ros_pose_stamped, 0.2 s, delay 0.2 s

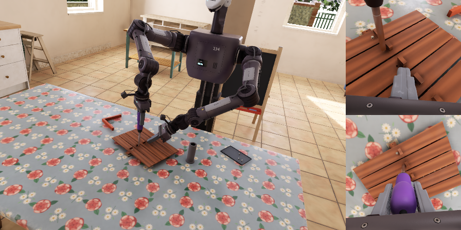R 557 -198 182, 0 0 -100, -69 -72 0, 35. L 495 -165 34, 33 -69 -64, -91 -42 0, 0. Base. Camera 1495 277 781, -84 -28 -46, -37 92 12
right_pose: {position: {x: 0.5569, y: -0.1982, z: 0.1816}, orientation: {x: -0.928, y: 0.374, z: 0.000, w: 0.000}}
right_gripper: {position: 0.0346}
left_pose: {position: {x: 0.4949, y: -0.1649, z: 0.0339}, orientation: {x: 0.764, y: -0.486, z: 0.358, w: 0.227}}
left_gripper: {position: 0.0000}
base: {forward: 0.0000, left: 0.0000, turn_left: 0.000}

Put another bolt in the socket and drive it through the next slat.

right_pose: {position: {x: 0.5574, y: -0.1975, z: 0.1752}, orientation: {x: -0.928, y: 0.374, z: 0.000, w: 0.000}}
right_gripper: {position: 0.0000}
left_pose: {position: {x: 0.4949, y: -0.1647, z: 0.0330}, orientation: {x: 0.765, y: -0.487, z: 0.357, w: 0.226}}
left_gripper: {position: 0.0003}
base: {forward: 0.0001, left: -0.0001, turn_left: 0.001}
